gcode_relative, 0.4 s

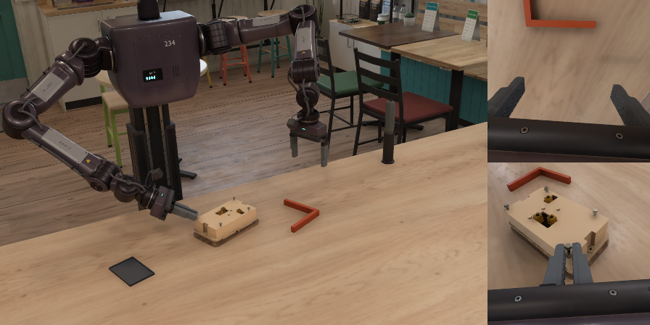R 480 -55 829, 39 80 -46, 90 -43 1, 8. L 466 353 913, 0 1 -100, -94 -34 0, 109. Base. Camera 1919 -507 1662, -84 36 -41, 42 91 -5

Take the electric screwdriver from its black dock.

T1 G91 G1 X0.0 Y0.0 Z0.0 A0.0 B0.0 C0.0 S23.4
